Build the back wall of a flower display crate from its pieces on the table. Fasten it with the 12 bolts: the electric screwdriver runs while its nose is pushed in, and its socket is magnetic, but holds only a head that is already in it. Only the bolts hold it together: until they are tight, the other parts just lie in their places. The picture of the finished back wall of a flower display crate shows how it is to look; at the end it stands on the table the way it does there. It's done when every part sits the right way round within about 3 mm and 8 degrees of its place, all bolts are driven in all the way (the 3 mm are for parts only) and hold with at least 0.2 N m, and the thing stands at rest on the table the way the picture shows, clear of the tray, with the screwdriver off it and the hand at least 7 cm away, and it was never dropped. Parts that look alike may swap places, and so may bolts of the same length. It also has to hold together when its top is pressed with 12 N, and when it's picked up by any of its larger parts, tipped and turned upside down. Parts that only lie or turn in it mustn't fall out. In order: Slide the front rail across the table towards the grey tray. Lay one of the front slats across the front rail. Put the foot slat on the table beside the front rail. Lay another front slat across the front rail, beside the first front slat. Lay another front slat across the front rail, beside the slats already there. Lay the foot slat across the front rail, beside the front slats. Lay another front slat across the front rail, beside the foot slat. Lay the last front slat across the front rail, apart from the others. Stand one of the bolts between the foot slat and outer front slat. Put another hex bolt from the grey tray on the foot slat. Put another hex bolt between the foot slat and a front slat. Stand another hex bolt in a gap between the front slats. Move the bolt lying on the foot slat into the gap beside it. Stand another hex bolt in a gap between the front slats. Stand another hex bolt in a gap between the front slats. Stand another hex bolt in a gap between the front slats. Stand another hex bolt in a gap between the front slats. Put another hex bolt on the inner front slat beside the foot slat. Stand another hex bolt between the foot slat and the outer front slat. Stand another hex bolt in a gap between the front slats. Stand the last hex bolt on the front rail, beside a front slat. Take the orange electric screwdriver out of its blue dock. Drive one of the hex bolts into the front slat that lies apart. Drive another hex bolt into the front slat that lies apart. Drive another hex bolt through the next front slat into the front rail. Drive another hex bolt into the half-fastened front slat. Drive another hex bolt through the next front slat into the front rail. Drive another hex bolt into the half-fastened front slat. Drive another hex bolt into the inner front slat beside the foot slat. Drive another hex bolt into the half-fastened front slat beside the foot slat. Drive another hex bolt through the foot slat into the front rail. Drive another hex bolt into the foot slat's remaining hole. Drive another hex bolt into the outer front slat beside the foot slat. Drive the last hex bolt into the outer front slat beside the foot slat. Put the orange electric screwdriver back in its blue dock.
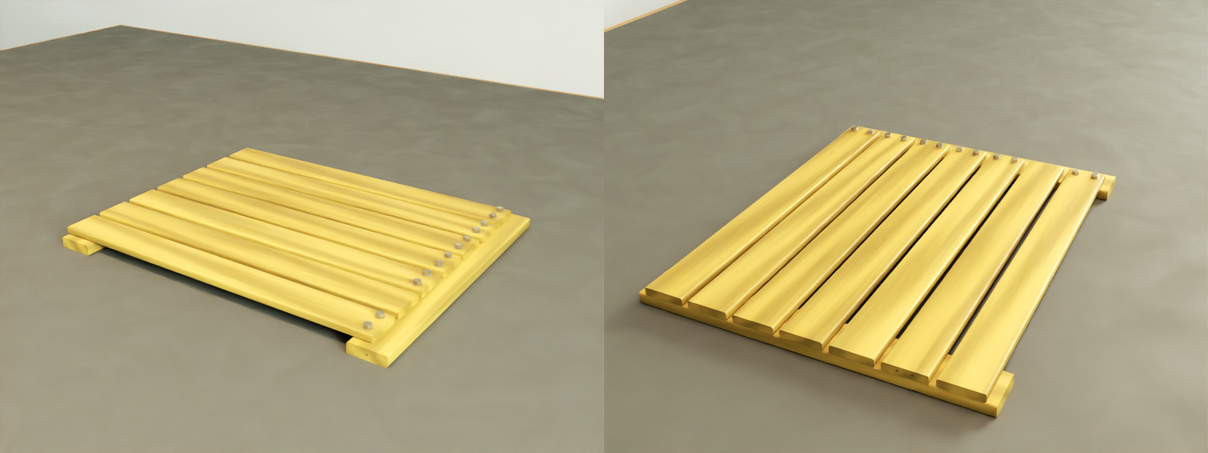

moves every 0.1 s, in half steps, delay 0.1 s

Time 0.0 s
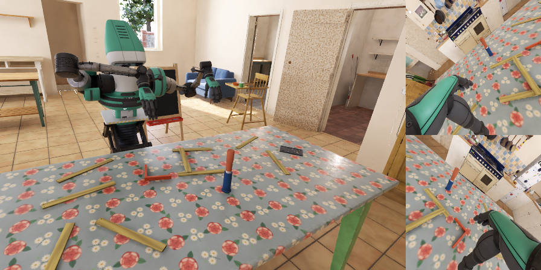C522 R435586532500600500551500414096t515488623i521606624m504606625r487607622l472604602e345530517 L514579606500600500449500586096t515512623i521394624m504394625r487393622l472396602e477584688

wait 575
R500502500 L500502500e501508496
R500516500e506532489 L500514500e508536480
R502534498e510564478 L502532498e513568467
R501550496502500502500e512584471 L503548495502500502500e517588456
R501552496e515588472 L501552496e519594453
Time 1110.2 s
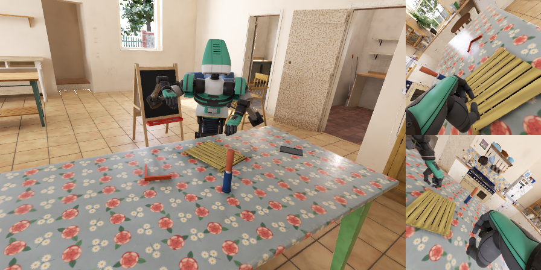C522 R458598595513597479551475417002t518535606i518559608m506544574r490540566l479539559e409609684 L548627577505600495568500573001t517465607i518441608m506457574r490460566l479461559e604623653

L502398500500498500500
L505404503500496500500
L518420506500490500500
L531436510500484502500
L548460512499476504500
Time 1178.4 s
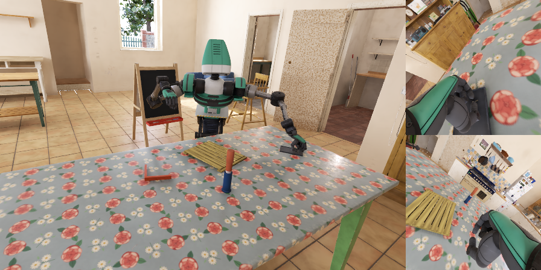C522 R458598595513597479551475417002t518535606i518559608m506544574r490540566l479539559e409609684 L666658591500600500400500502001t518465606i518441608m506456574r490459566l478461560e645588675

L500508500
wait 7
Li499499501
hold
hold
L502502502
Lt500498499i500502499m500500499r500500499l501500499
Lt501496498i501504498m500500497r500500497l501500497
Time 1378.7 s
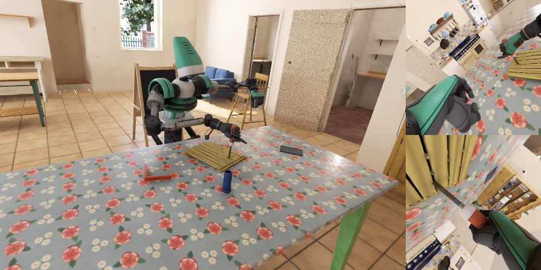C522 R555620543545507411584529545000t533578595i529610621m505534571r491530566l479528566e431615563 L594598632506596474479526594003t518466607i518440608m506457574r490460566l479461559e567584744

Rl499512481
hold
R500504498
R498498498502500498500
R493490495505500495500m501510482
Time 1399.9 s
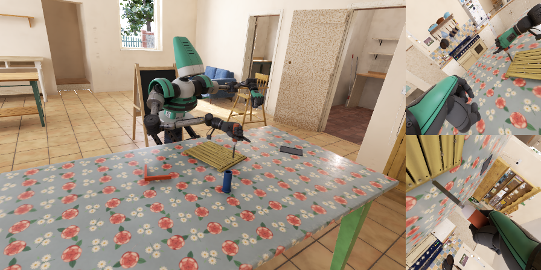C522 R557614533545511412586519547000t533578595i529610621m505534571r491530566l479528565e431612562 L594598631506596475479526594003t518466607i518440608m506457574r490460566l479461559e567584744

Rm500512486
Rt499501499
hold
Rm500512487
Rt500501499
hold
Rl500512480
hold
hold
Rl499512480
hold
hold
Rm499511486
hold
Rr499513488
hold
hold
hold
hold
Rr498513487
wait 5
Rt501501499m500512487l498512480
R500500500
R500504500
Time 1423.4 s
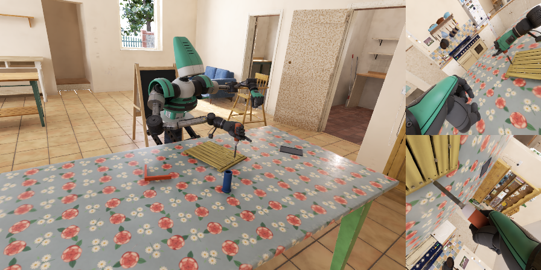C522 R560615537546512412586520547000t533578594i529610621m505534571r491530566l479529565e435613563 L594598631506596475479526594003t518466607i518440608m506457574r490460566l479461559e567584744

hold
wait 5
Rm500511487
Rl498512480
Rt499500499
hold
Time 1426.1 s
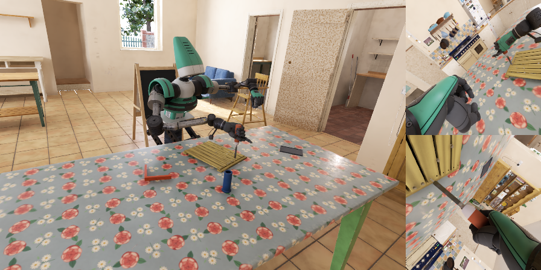C522 R560617536546513412586520547000t532578594i529610621m506534571r491530566l479528565e435614563 L594598631506596475479526594003t518466607i518440608m506457574r490460566l479461559e567584744

R500502500
Rr498513487
R498498500
Rl499512480
hold
hold
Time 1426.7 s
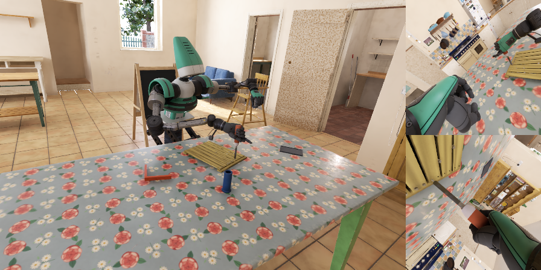C522 R560617536546513412586520547000t533578595i529610621m506534571r491530566l479529565e435614563 L594598631506596475479526594003t518466607i518440608m506457574r490460566l479461559e567584744

Rt500500499
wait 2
R500500500
R500502502
R500506502
R498508500
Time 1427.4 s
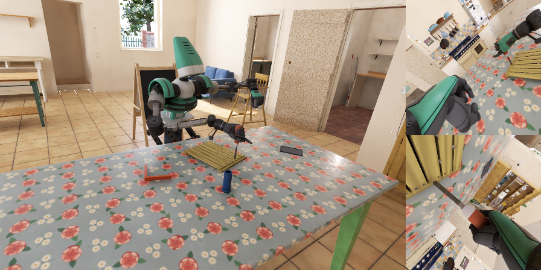C522 R560618536546512412586520547000t533578594i529610621m506534571r491530566l479529565e435614563 L594598631506596475479526594003t518466607i518440608m506457574r490460566l479461559e567584744

R498510500l498512481
R498514502
R500514502
R500512502t500501500
R500512502
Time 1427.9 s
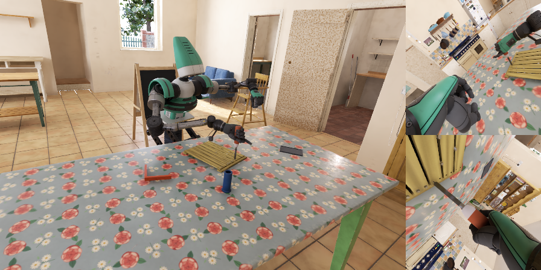C522 R560619536546513412586520547000t533578594i529610621m505534571r491530566l478528565e435615564 L594598632506596474479526594003t518466607i518440608m506457574r490460566l479461559e567584744

Rl499512481
hold
hold
R500510500
hold
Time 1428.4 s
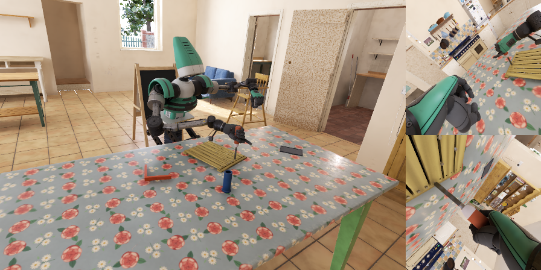C522 R560619536546513412586520547000t533578595i529610621m505534571r491530566l478528565e435615564 L594598632506596474479526594003t518466607i518440608m506457574r490460566l479461559e567584744

hold
R498510502l500512480
hold
R500512500
hold
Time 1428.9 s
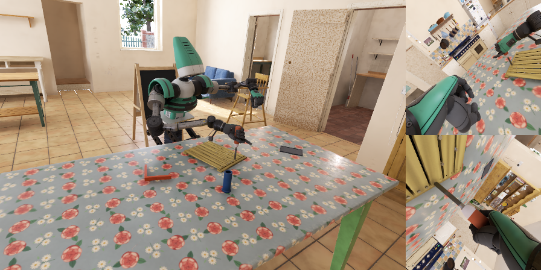C522 R560619536546513412586520548000t533578595i529610621m505534571r491530566l479528565e435615564 L594598632506596474479526594003t518466607i518440608m506457574r490460566l479461559e567584744

Rr499513488
R500510500
hold
hold
hold
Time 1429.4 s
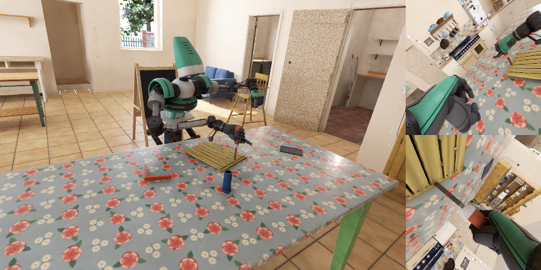C522 R560620536546513412586520548000t533578595i529610621m505534571r491530566l479529565e435615564 L594598632506596474479526594003t518466607i518440608m506457574r490460566l479461559e567584744

Rr498513487
R498512500
Rt500500499
Rl499512481
hold
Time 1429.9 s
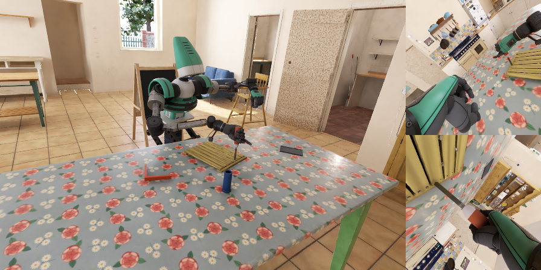C522 R560620536546513412586520548000t533578594i529610621m505534571r491530566l479529565e435615564 L594598632506596474479526594003t518466607i518440608m506457574r490460566l479461559e567584744

hold
hold
hold
R500512502
Rt500501500
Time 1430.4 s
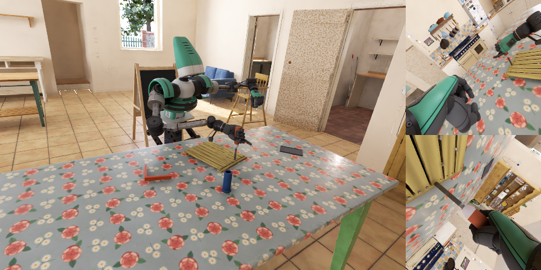C522 R560620536546513412586520548000t533578594i529610621m505534571r491530566l479529566e435615564 L594598632506596474479526594003t518466607i518440608m506457574r490460566l479461559e567584744

hold
hold
hold
hold
R498512502t500501499
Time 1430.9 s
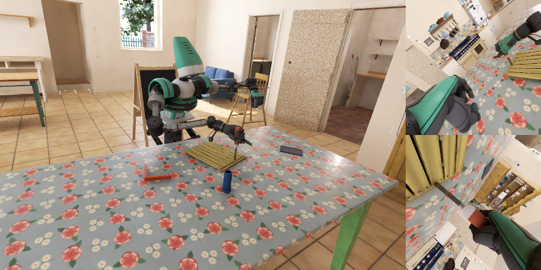C522 R560620536546513412586520548000t533578595i529610621m505534571r491530566l479529566e435615564 L594598632506596474479526594003t518466607i518440608m506457574r490460566l479461559e567584744

hold
Rr499513487
hold
hold
R500512500
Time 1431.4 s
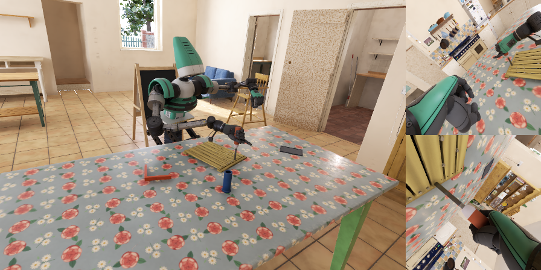C522 R560620536546513412586520547000t533578595i529610621m505534571r491530566l479529566e435616564 L594598632506596474479526594003t518466607i518440608m506457574r490460566l479461559e567584744

hold
Rl498512480
hold
hold
hold
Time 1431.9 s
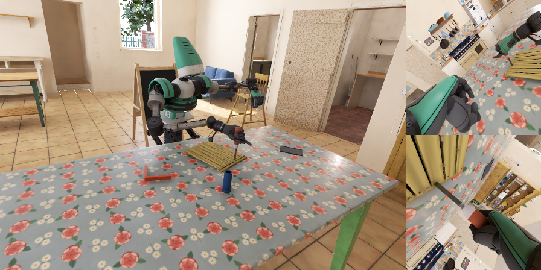C522 R560620536546513412586520548000t533578595i529610621m505534571r491530566l478528565e435616564 L594598632506596474479526594003t518466607i518440608m506457574r490460566l479461559e567584744

hold
R498512500r498513487l499512480
hold
hold
hold
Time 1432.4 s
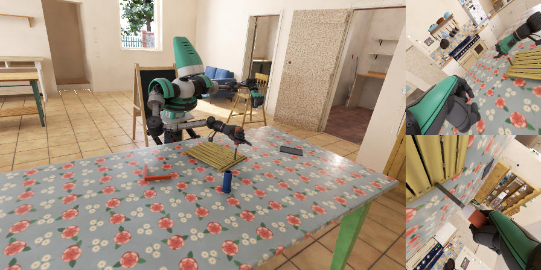C522 R560621536546513412586520548000t533578595i529610621m505534571r491530566l478528565e434615564 L594598632506596474479526594003t518466607i518440608m506457574r490460566l479461559e567584744

hold
Rt500500499
Rl500512480
hold
hold
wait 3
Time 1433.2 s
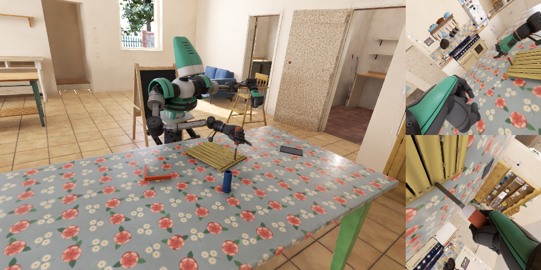C522 R560621536546513412586520548000t533578594i529610621m505534571r491530566l479529565e434616564 L594598632506596474479526594003t518466607i518440608m506457574r490460566l479461559e567584744

hold
Rt500501500
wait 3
Rm500511486l499512480
Rr499513486
hold
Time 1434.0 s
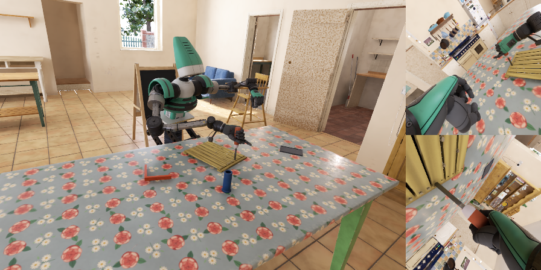C522 R560621536546513412586520548000t533578594i529610621m506534571r491530566l479528565e434616564 L594598632506596474479526594003t518466607i518440608m506457574r490460566l479461559e567584744

hold
hold
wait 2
Rm499512487
hold
hold
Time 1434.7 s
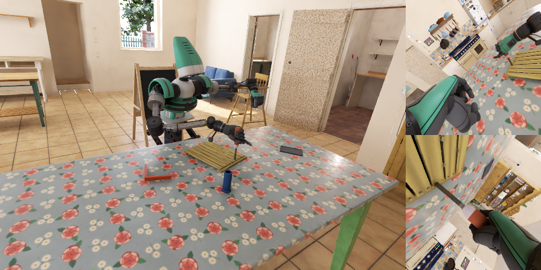C522 R560621536546513412586520548000t533578594i529610621m505534571r491530566l479528565e434616564 L594598632506596474479526594003t518466607i518440608m506457574r490460566l479461559e567584744

R500508502r498513487
R501504504
R502498508494500501500
R503494514489500504500
R507494525481500506500t499500499m500512487r499513487
R512494536473500508500
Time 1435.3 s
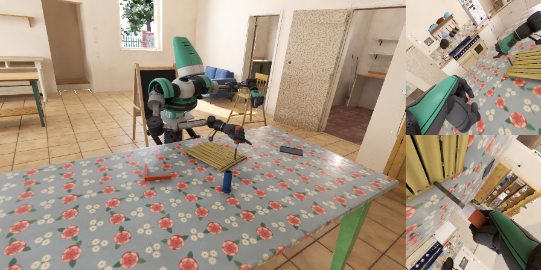C522 R560619537546510412585523547000t533578594i529610621m505534571r491530566l479528565e435615564 L594598631506596474479526594003t518466607i518440608m506457574r490460566l479461559e567584744

R513496542470502510500
R515498544468502511500
R517502543468500511500
R515502542468500511500
R511500534473500510500t501500501r498513487
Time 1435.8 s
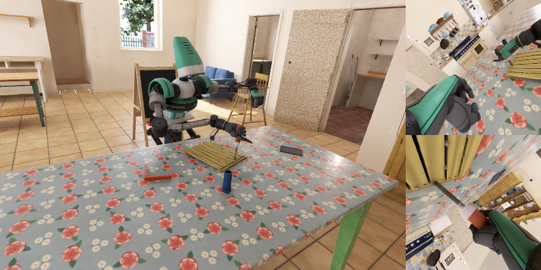C522 R564618548545490411582542537000t532578594i529610621m505534571r491530566l479528565e441618566 L594598631506596474479526594003t518466607i518440608m506457574r490460566l479461559e567584744

R505494525483500506500
R491486514496500501500
R471482510509500496500t500501500
R447482511521500494500e456490485
R429486513529500490500t500501499
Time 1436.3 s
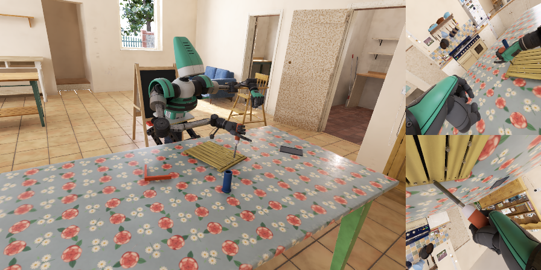C522 R563616554546482413581549532000t533578595i529610621m506534571r491530566l479528565e442618567 L594598631506596474479526594003t518466607i518440608m506457574r490460566l479461559e567584744

R421490513532500489500
R419494513532502489500
R421500513532502489500
R425506514530502490500
R441506510525502491500
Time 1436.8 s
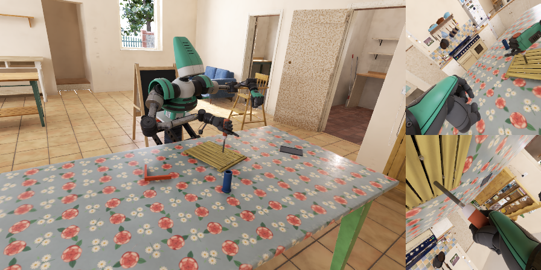C522 R543615557545502411585531544000t533578595i529610621m506534571r491530566l479528565e423616564 L594598631506596474479526594003t518466607i518440608m506457574r490460566l479461559e567584744

R460504506517500494500
R480502502510500498500
hold
hold
hold
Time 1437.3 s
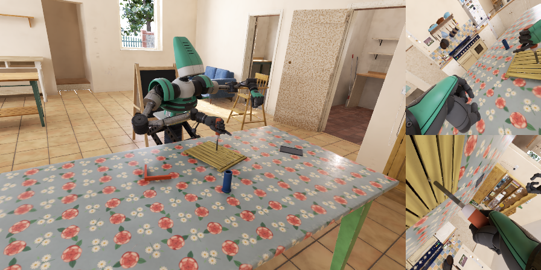C522 R534616559546511412586521547000t533578595i529610621m506534571r491530566l479528565e412614565 L594598631506596474479526594003t518466607i518440608m506457574r490460566l479461559e567584744

Rt499501499
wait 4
Rt500500499
hold
hold
Rt501500500
hold
hold
Rl498512481
Rt500501500
Rr498513488
hold
hold
Rl499512480
Rt499501499
hold
Rl500512480
Rl499512480
hold
hold
Rt500500499r499513487
R498500498
R495504497
R493506497r498513487
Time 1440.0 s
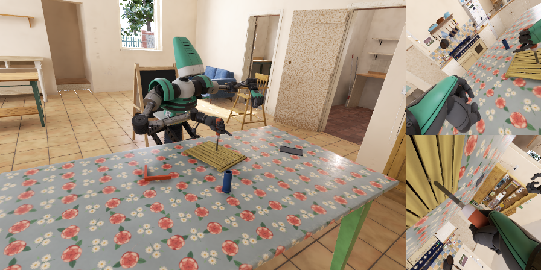C522 R534616559545511412586521547000t532578594i529610621m506534571r491530566l479528565e412614565 L594598631506596474479526594003t518466607i518440608m506457574r490460566l479461559e567584744

R493508497
R496508499
R500510498
R500510500t501500501
R500512500
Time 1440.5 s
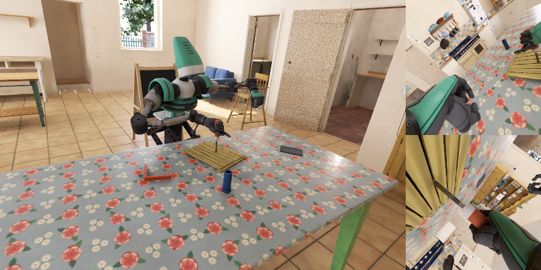C522 R532619558545511412586521547000t532578594i529610621m505534571r491530566l479528565e411614565 L594598631506596474479526594003t518466607i518440608m506457574r490460566l479461559e567584744

R500514500
R500514500t500501500
R505510503495500503500
R510506510489500508500
R513504514488502511500t499501499
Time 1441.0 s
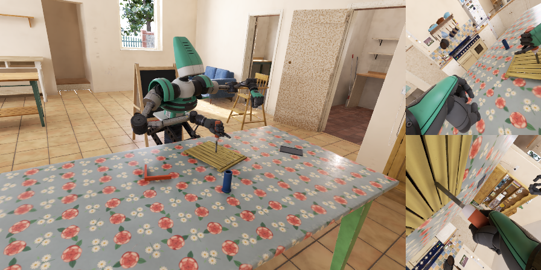C522 R533620558545511412586521547000t533578595i529610621m505534571r491530566l479528565e411615566 L594598632506596474479526594003t518466607i518440608m506457574r490460566l479461559e567584744

R513504516488500511500
R509504512491500508500
Rt500501498
R500502500
R500498498500500498500
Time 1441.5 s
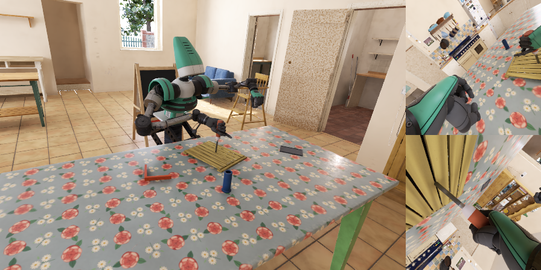C522 R535620561544508411584531545000t532578595i529610621m505534570r491530566l479528565e417617565 L594598632506596474479526594003t518466607i518440608m506457574r490460566l479461559e567584744

R497490496503500495500
R492484493505500493500m500512488
R492476489508500490500
R492474483510500490500
R508480478509500492500
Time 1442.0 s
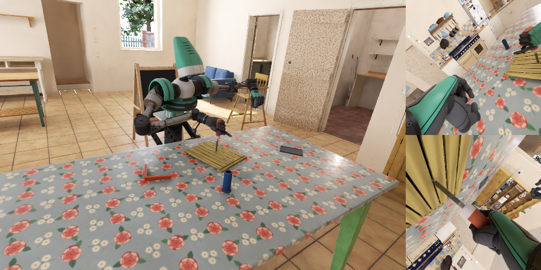C522 R534617560545509411585526546000t533578594i529610621m506534571r491530566l479528565e414615565 L594598631506597475479526594003t518466607i518440608m506457574r490460566l479461559e567584744

R525488472505500495500t500500501
R539494471
R545496470502500500500m499512487
R549498469502500502500e543498493
R551498469t500500499
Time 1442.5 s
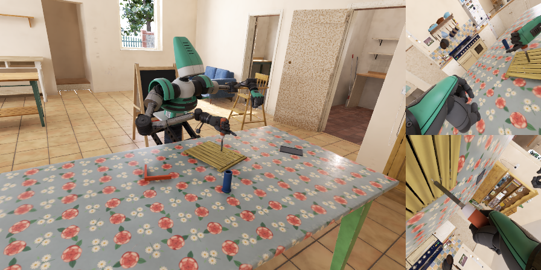C522 R541614552545511411586520546000t533578595i529610621m506534571r491530566l479528565e419615564 L594598631506597475479526594003t518466607i518440608m506457574r490460566l479461559e567584744

R551496469
R553500469
R553500469l500512480
R549498471
R540498477
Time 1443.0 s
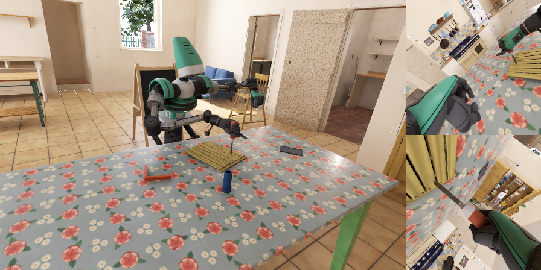C522 R554614544545512411586521546000t533578594i529610621m505534571r491530566l479528565e432615563 L594598631506597475479526594003t518466607i518440608m506457574r490460566l479461559e567584744

R529498484l499512480
R514498491
Rt500501500
hold
hold
